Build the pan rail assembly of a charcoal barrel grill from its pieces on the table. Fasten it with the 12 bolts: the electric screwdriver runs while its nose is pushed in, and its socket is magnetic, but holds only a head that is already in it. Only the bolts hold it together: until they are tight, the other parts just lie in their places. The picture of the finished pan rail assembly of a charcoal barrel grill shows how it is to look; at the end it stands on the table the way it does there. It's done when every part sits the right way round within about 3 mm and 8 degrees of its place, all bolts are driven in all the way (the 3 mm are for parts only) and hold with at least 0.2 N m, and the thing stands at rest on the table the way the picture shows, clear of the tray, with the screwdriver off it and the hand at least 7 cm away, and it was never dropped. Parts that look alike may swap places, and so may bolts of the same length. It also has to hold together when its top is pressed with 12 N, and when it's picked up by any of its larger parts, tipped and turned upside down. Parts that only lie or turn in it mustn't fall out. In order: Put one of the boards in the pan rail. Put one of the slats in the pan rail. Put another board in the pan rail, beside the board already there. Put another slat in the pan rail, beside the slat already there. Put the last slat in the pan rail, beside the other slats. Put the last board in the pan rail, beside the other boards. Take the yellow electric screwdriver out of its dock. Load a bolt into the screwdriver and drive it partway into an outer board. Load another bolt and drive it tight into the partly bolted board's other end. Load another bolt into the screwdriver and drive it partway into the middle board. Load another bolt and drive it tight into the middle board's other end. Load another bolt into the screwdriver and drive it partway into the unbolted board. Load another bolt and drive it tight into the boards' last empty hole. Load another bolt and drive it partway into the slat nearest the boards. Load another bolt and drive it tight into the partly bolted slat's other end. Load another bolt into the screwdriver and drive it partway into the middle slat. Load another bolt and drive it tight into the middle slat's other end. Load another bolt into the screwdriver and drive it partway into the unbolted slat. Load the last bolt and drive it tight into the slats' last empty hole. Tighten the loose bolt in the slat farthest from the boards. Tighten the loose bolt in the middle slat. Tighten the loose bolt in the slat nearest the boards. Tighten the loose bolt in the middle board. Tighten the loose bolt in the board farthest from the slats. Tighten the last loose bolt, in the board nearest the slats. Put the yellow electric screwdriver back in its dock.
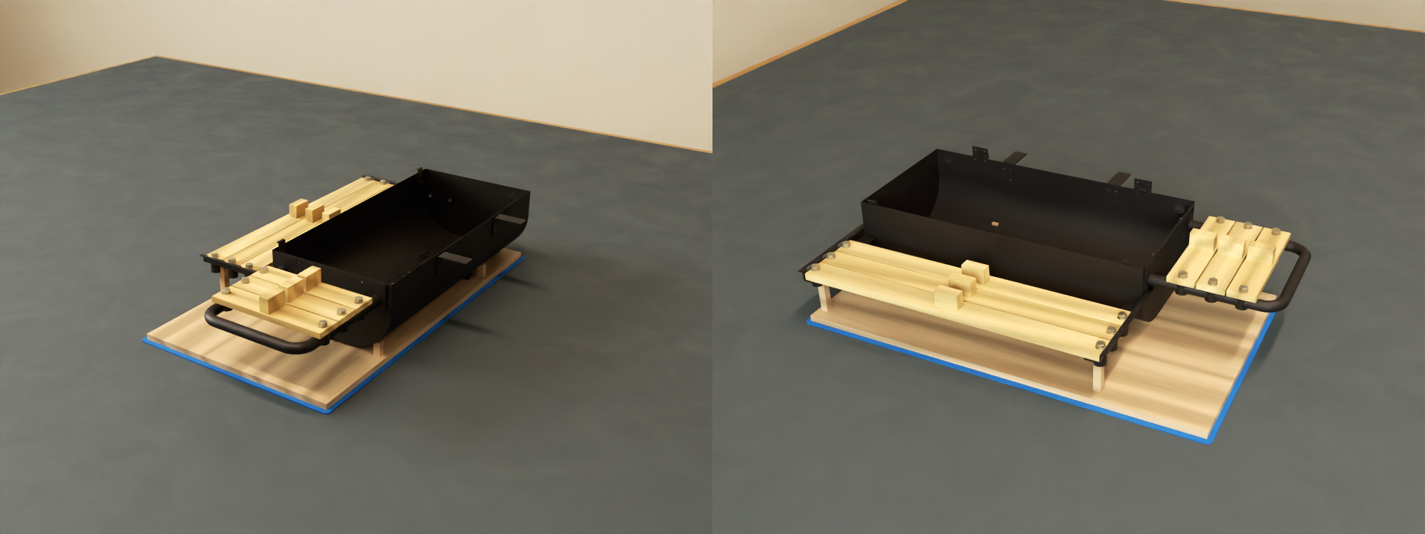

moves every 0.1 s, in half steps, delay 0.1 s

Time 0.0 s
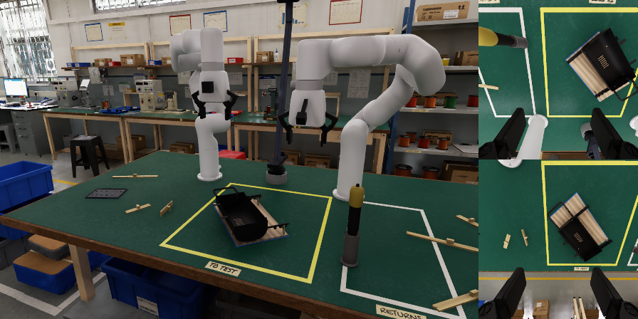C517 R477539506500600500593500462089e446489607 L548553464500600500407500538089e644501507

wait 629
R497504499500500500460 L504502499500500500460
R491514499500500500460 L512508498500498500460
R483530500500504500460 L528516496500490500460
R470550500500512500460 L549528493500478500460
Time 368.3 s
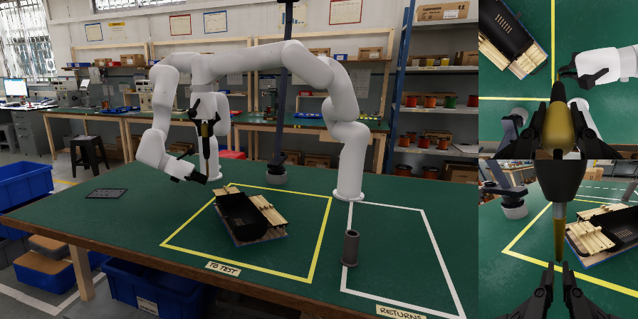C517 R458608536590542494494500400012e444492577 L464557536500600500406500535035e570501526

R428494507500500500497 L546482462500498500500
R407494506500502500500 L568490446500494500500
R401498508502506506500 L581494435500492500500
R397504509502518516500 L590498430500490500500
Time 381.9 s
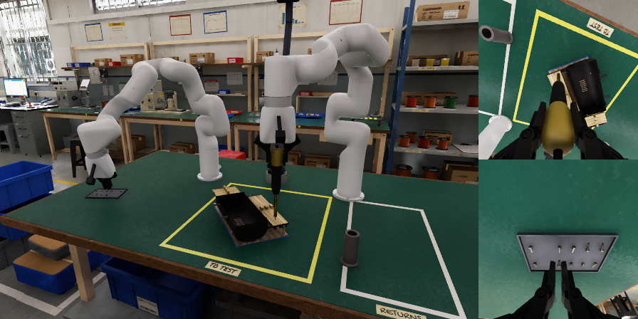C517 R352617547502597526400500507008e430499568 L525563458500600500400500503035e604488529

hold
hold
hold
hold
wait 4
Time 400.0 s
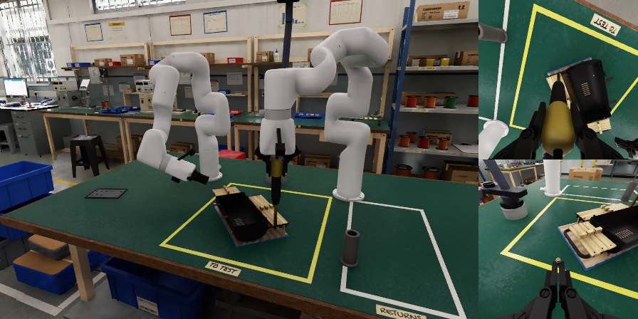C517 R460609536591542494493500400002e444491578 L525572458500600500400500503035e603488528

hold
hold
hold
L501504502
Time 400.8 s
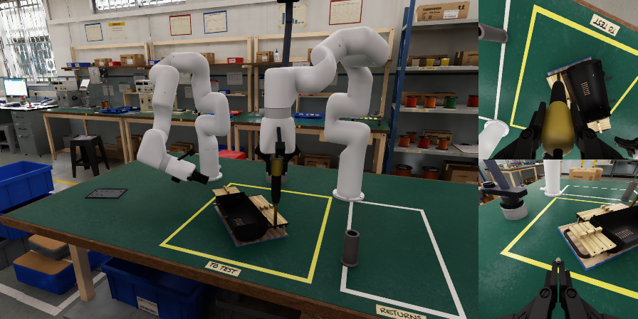C517 R460609536591542494493500400002e444491578 L525571458500600500400500504035e604488529

L498470488
hold
hold
hold
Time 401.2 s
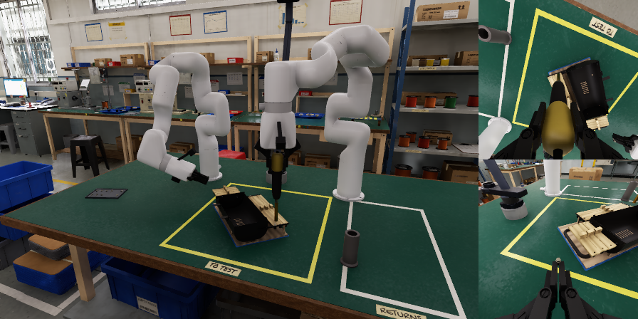C517 R460609536591542494493500400002e444491578 L525567457500600500400500503035e603488528

hold
hold
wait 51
L498494505
L493492515
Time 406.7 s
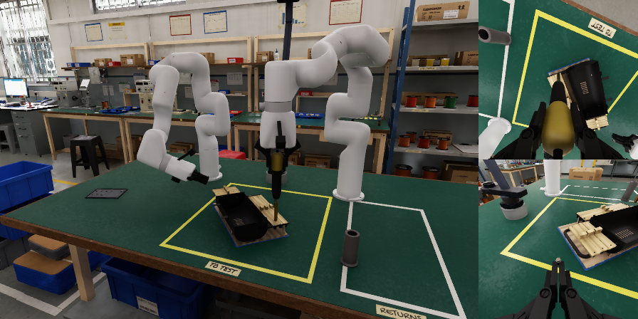C517 R460609536591542494493501400002e444491578 L525566457500600500400500503035e603488528

L483486536500502500500
L476482553500504500500
L467476573500508500500
L461472588500510500500
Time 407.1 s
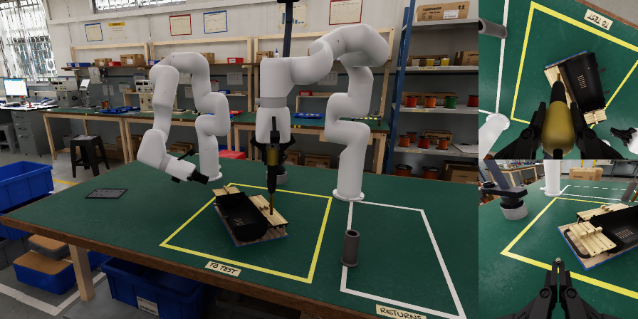C517 R460609536591542494493500400002e444491578 L520562469500600500400500507035e605488531

L457470598500514500500
L456468596500516500500
L455468595500516500500
L451472596502516499500
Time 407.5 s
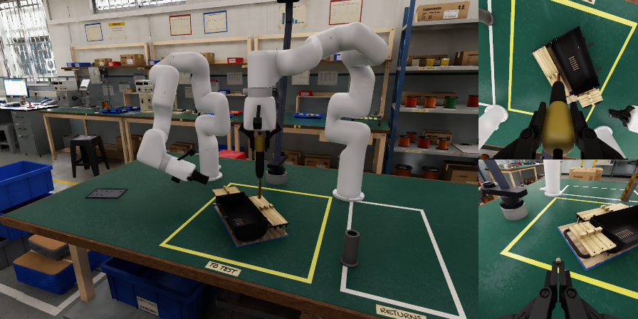C517 R460609536591542494493501400002e444491578 L511557489500600500402500518035e606488536

L445474596500518500500
L442480587500516500500
L434486587500516500500
L430492583500516500500
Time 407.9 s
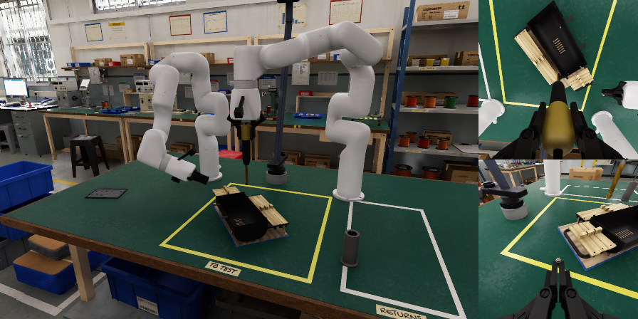C517 R460609536591542494493500400002e444491578 L500553505500600500404500528035e603488535

L422494579502518499500
L419492571500518500500
L415496566501516502500
L416498568501516502500
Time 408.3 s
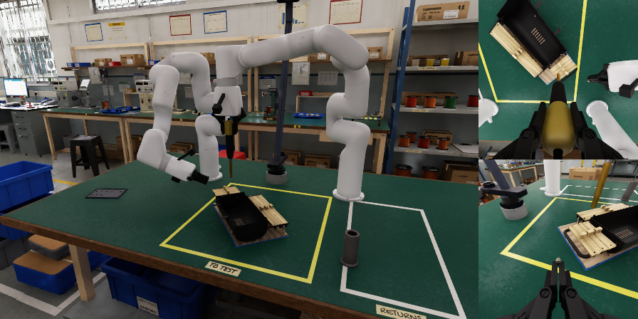C517 R460609536591542494493500400002e444491578 L482552522501600500408500540035e590491529

L419500565501514502500
L423502559500510500500
L438500546500506500500
L453500534
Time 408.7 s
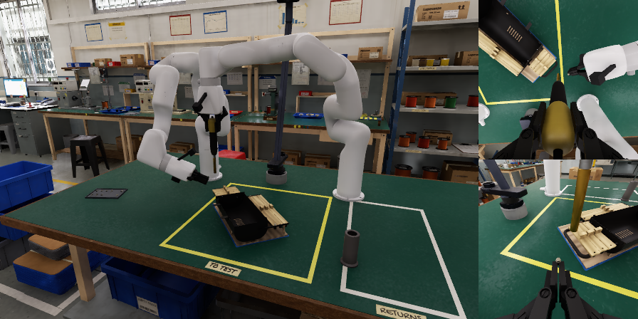C517 R460609536591542494493501400002e444491578 L469553532501600500411501546035e574498525

L466496525501502502500
L479496518
L490496508
hold
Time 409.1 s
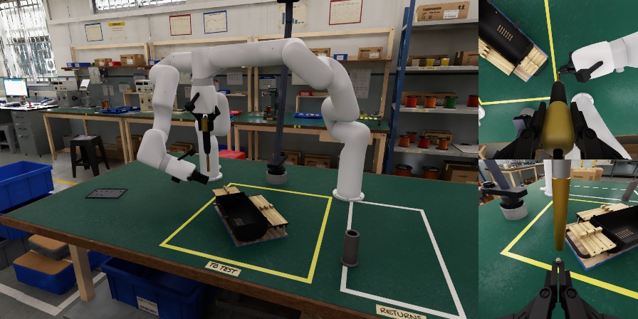C517 R460609536591542494493500400002e444491578 L464553536501600501412500547035e569502526

hold
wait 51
L500502500
L500508500
L502516499
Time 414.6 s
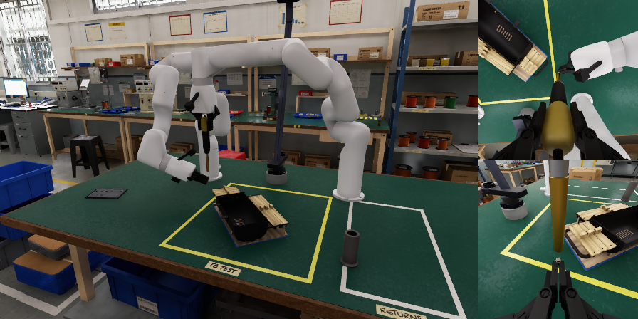C517 R460609536591542494493500400002e444491578 L464553536501600501412500547035e569502526

L502520499
L500518500
L500514500
L500508500
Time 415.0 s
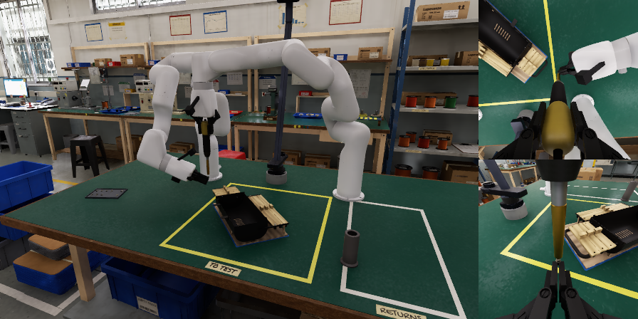C517 R460609536591542494493500400002e444491578 L464557536501600501412500547035e569501525

hold
hold
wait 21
L498498501
hold
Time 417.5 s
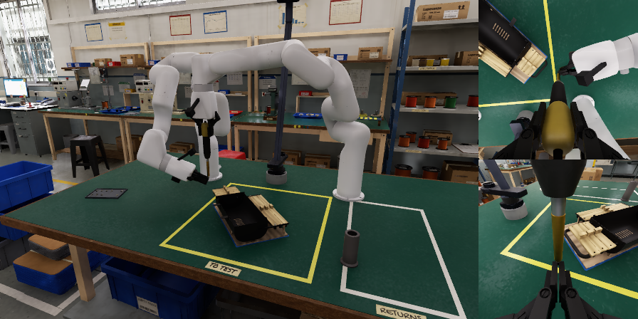C517 R460609536591542494493500400002e444491578 L464558536501600501412500547035e569501525

hold
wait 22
L500500500
L500502500
L502504499
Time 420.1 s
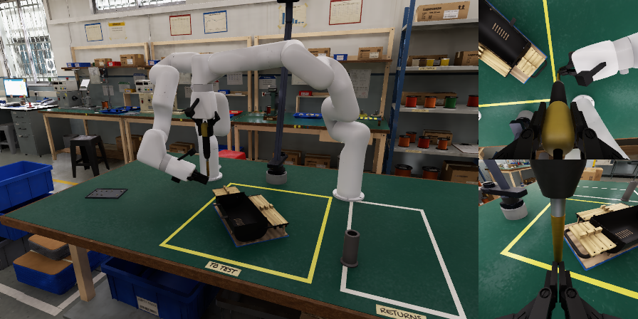C517 R460609536591542494493500400002e444491578 L464558536501600501412500547035e569501525

hold
L500500500500494500500
L500498500500488500500
L500498500500484500500
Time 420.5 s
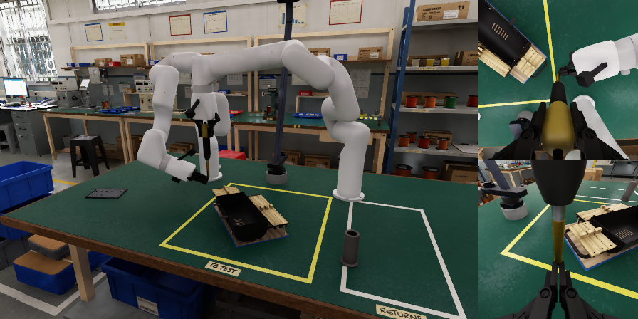C517 R460609536591542494493501400002e444491578 L464559536501600501410500544035e569501525

L500498500500484500500
L500498500500484500500
L500498500500484500500
L500498500500484500500
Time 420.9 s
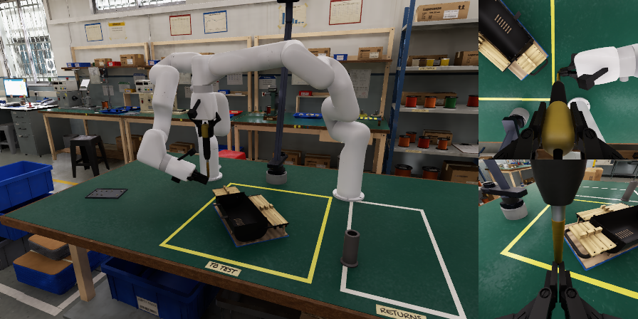C517 R460609536591542494493501400002e444491578 L464559536501600501406500534035e570501526

L500498500500486500500
L500498500500496500500
L500498500500506500500
hold
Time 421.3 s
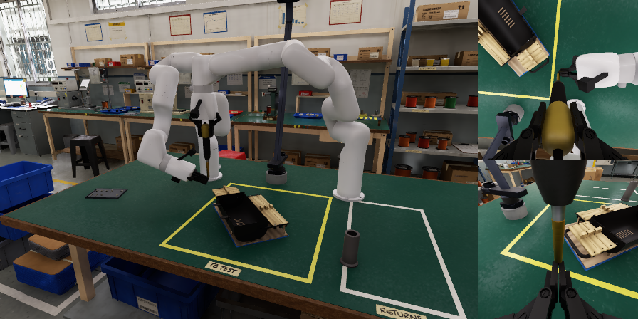C517 R460609536591542494493501400002e444491578 L464559536501600501404500528035e570501526

hold
hold
hold
Le500502487
hold
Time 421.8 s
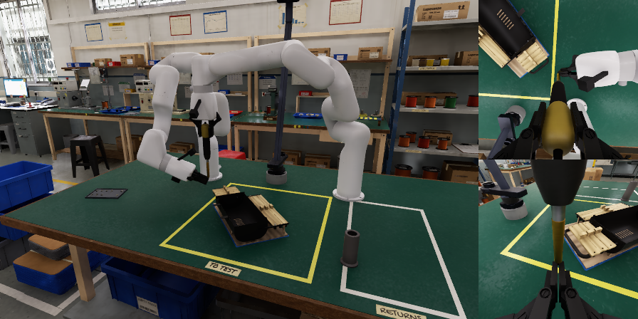C517 R460609536591542494493501400002e444491578 L464559536501600501405500530035e569501525

hold
hold
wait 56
R500500500500500500514
R500500500500500500506
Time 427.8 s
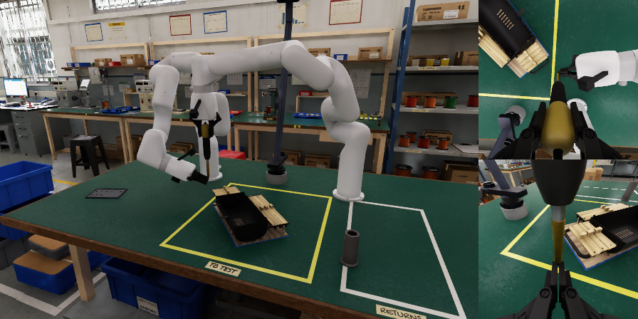C517 R460609536591542494493501400002e444491578 L464559536501600501405500530035e569501524

hold
hold
hold
R492498501 L502490499
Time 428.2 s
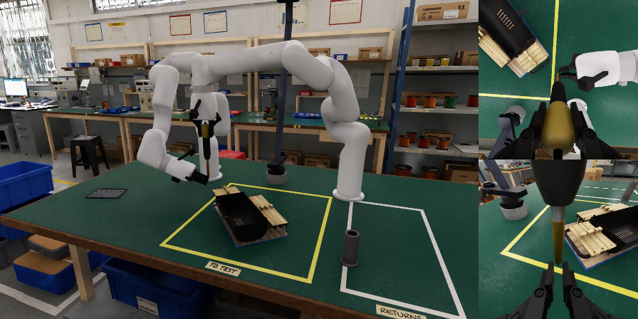C517 R460609536591542494493501400012e444491578 L464559536501600501405500530035e569501524

R481498500 L502480499
R458494502 L514474493
R439492507500500500497 L533478484
R416492509501500502500 L557488469500494500500
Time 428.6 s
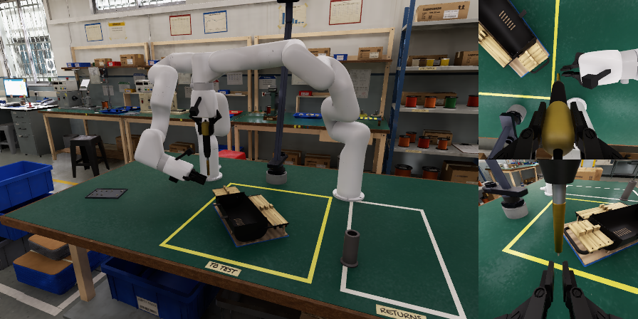C517 R453608537590542494493500400011e442492578 L467556534500600501405500530035e573499524

R400496510501500502500 L579492459500486500500
R386500509500500513500 L594498454500482500500
R381506513501500527500 L600504454500480500500
R388508513504498541500 L602512453499480498500
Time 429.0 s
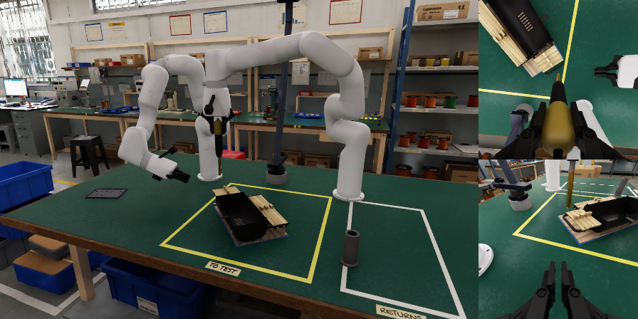C517 R434608539588548493493500400008e436494576 L482555527500600501402500521035e592490530

R400510517504500547500 L600516454497480499500
R411510513505510549500 L596520455499482498500
R423510511507526544500 L583518458500486500500
R438508505508546535500 L569516462499490498500
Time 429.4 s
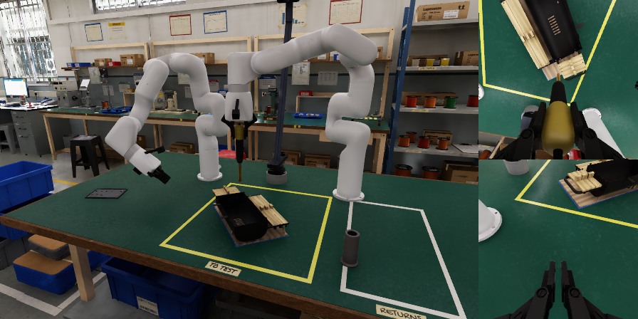C517 R413610542568572492488501401008e441491583 L502559518500600500400500508035e608488541

R451504505508562527500 L551514475500494500500
R459504504508574523500 L532514489
R467502501509578518500 L514514493
R471504502509578514500 L503508501
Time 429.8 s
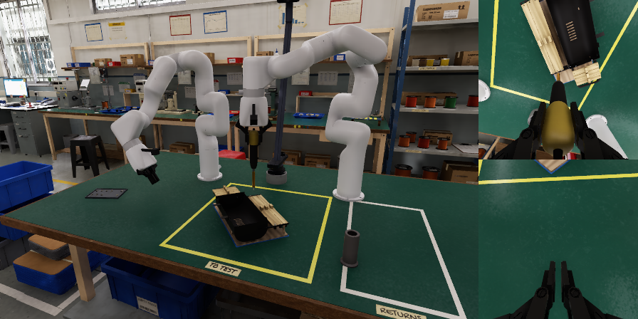C517 R403611543546584472447501415008e449488594 L511563513500600501400500504035e613488545

R469504503511580513500
R469504503515580512500 L500500500
R470502504516580509500
R468504505515582507500
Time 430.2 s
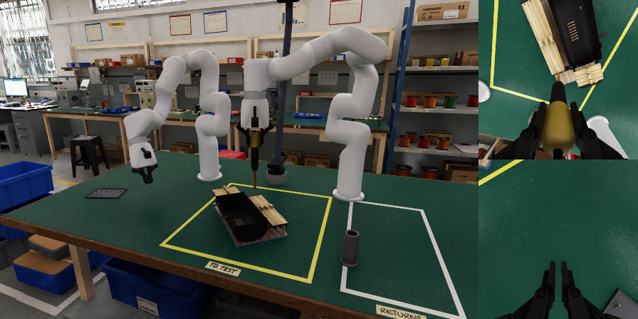C517 R395611544517591462407502463008e456488602 L512564513500600500400500504035e613488544

R470506506515580505500
R470504506516580503500
R470502504517580500500
R469502503518580498500
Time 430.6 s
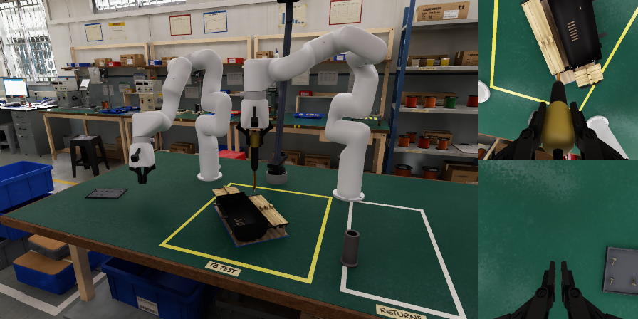C517 R390612545498594467401501511008e459487601 L512564513500600500400500504035e613488544

R470506504518580496500
R470504506515580495500
R470502506514580491500
R470500506511578490500
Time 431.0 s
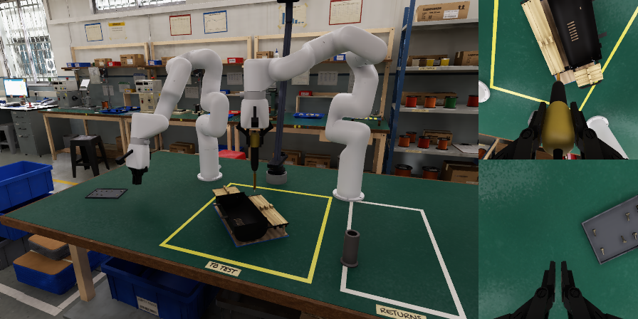C517 R383613546487598485426500568008e457487595 L512564513500600500400500504035e613488544

R470502506510580488500
R473504508507580485500
R470504506505582485500
R472502506503580484500
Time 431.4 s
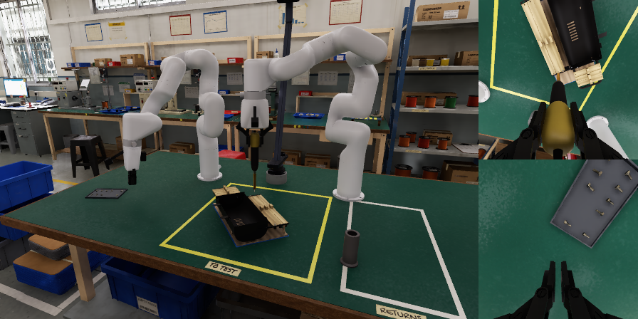C517 R378613547491599496467501594008e451488592 L512564513500600500400500504035e613488544

R473502503502580482500
R472500504500580483500
R472502504498578484500
R472502504495580485500
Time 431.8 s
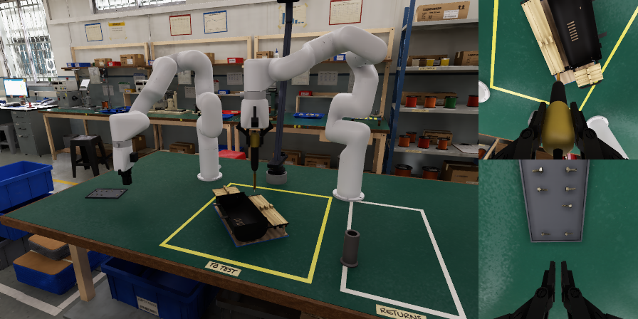C517 R372613548503600499530500595008e443489589 L512564513500600500400500504035e613488544

R472502506493578486500
R472502504491578486500
R469500503490578489500
R470504500488578491500
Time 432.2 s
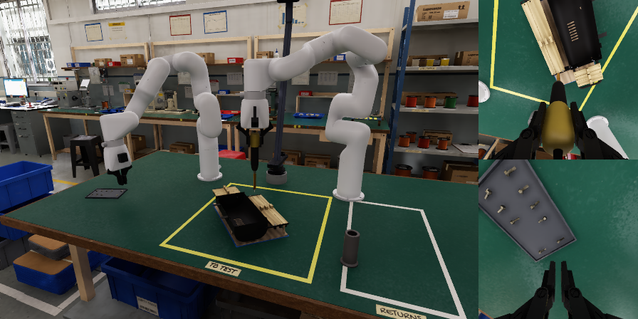C517 R366614549509599489576500565008e437491589 L512564513500600500400500504035e613488544

R468504501487578494500
R463504505488578496500
R460502506489576498500
R453504506491564499500
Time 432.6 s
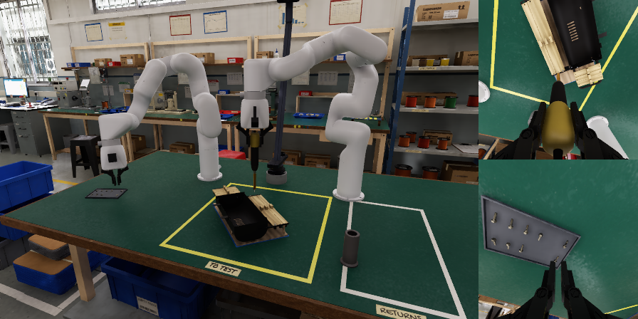C517 R359615549505598479598500521008e435492589 L512564513500600500400500504035e613488544

R453508506494544500500
R463512505496524501500
R482514502
R496512499
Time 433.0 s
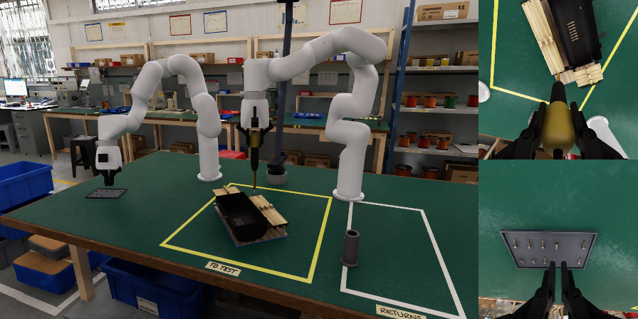C517 R351616550498597474600500493008e430494587 L512564513500600500400500504035e613488544

hold
hold
R502500499
hold
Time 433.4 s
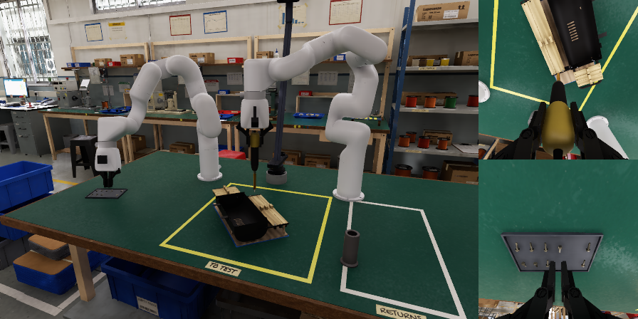C517 R351617550498597474600500493008e430494587 L512564513500600500400500504035e613488544

hold
R500500500
hold
hold
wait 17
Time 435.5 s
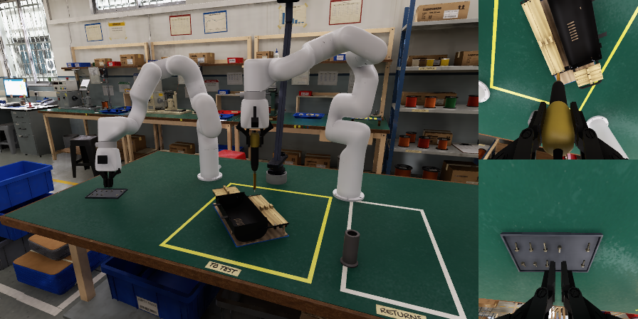C517 R351618550498597474600500493008e430494587 L512564513500600500400500504035e613488544

hold
hold
hold
hold
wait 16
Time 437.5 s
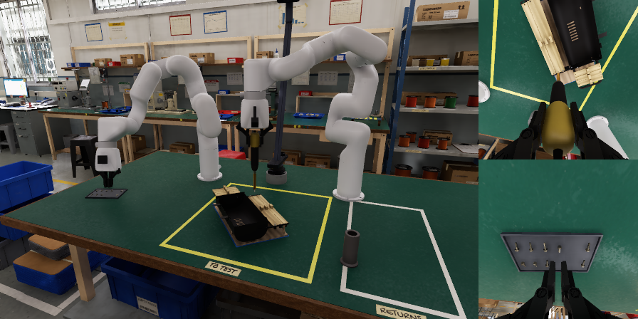C517 R351618550498597474600500493008e430494587 L512564513500600500400500504035e613488544

hold
hold
hold
hold
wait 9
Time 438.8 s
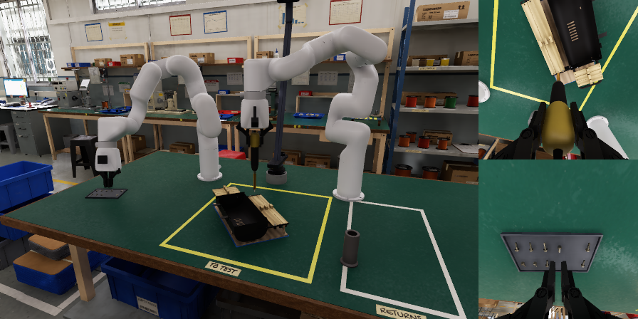C517 R351618550498597474600500493008e430494587 L512564513500600500400500504035e613488544

hold
hold
hold
hold
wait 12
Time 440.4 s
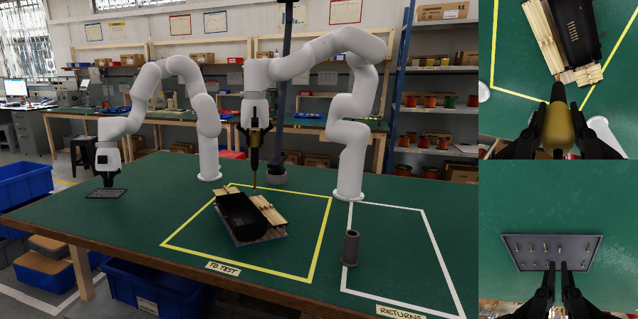C517 R351618550498597474600500493008e430494587 L512564513500600500400500504035e613488544

hold
hold
hold
hold
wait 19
